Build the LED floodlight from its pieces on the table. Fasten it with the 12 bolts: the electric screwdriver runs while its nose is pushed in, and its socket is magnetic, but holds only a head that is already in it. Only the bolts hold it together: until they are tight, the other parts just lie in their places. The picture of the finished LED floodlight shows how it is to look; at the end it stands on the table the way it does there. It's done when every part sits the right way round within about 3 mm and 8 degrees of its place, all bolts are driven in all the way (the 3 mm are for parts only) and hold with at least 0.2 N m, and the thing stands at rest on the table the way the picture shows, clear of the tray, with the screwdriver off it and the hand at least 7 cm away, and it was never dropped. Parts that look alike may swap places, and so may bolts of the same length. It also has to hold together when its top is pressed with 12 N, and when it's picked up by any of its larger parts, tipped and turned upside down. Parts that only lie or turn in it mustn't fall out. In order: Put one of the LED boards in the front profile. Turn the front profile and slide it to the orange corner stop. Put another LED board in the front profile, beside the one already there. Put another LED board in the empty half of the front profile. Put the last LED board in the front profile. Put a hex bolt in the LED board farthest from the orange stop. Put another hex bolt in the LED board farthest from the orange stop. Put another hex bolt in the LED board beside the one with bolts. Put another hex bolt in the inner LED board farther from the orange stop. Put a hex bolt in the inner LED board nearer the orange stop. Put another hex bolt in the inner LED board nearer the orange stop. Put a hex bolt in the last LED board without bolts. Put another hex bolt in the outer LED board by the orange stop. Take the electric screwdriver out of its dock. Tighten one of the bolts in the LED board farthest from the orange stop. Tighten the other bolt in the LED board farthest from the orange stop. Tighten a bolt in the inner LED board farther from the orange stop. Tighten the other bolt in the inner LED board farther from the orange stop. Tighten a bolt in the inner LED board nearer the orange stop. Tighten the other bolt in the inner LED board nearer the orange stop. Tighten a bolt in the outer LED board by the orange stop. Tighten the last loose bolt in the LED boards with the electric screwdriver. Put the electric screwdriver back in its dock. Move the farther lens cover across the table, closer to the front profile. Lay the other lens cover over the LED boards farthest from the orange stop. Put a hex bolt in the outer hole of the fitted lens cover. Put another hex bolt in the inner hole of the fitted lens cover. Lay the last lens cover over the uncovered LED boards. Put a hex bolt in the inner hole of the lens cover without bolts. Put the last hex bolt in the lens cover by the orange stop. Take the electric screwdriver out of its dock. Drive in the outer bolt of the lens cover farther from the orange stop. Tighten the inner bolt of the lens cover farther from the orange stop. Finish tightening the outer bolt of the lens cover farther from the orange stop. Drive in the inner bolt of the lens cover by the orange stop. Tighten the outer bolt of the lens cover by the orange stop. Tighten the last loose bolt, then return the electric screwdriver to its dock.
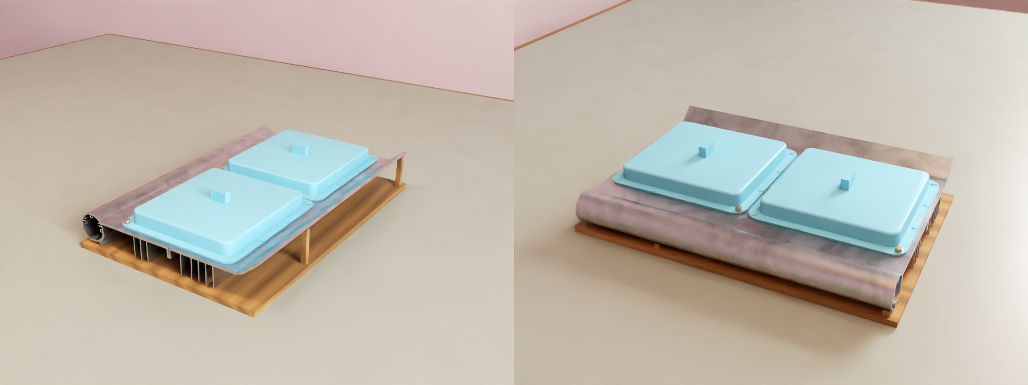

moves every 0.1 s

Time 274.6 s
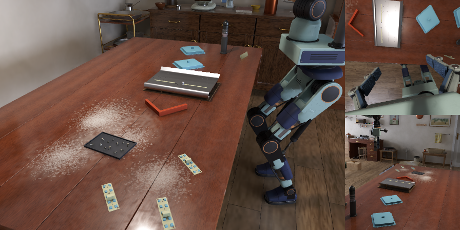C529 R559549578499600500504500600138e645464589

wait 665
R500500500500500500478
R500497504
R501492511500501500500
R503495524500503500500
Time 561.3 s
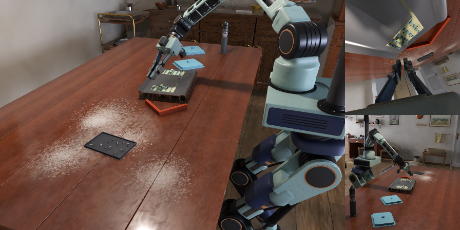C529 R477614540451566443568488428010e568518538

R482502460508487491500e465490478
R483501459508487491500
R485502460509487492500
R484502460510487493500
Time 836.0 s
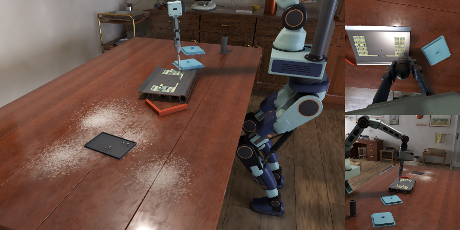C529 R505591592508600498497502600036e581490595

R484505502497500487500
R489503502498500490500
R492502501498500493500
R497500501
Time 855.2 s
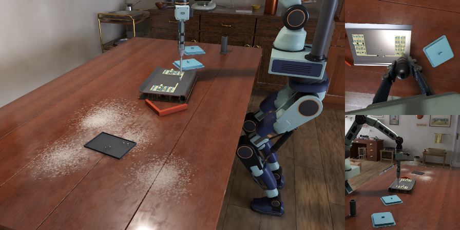C529 R510595591499600500497500600036e588484587

R501502500
R501498500
R501494500
R500490499
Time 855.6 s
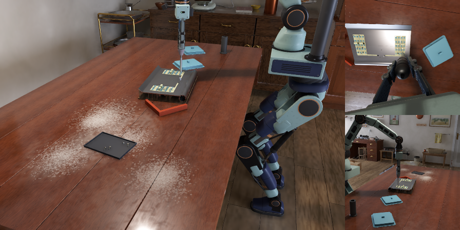C529 R510594591499600499497501600036e589483587

R496488500
R489493501
R484499502
R483499502
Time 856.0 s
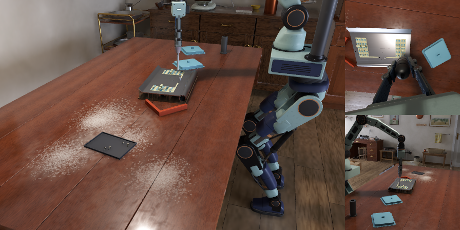C529 R506591591500600499497501600036e587485588

R486498502
R491499502
R495499501
hold
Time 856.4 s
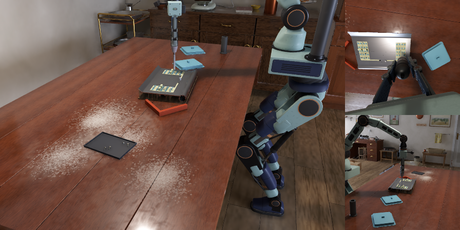C529 R502591592499600499497501600036e583487588

R500499500
hold
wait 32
R502499500
R505500500
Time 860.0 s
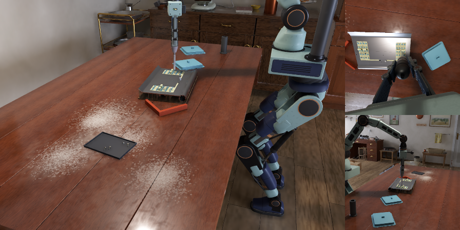C529 R502591592499600499497500600036e583487588

R506500501
R506500501
hold
R502499500
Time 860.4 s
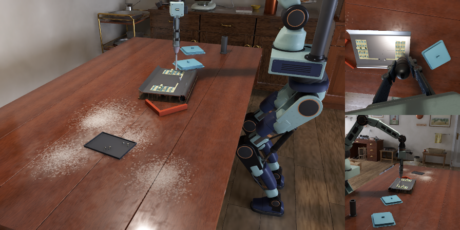C529 R504592592499600499497500600036e585486588

hold
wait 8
R499499500
hold
hold
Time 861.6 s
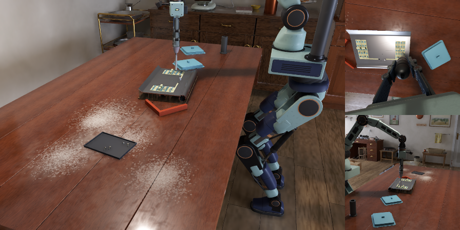C529 R504592592499600499497500600036e585486588

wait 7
R500500500
R500502500
R500505500
R500505500
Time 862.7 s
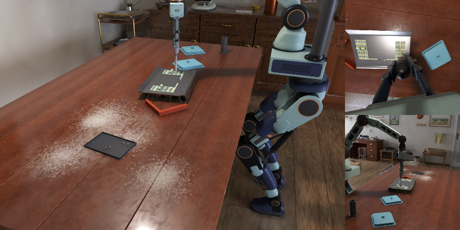C529 R504593592499600499497501600036e584486588

R500505500
hold
R500504500
R500504500
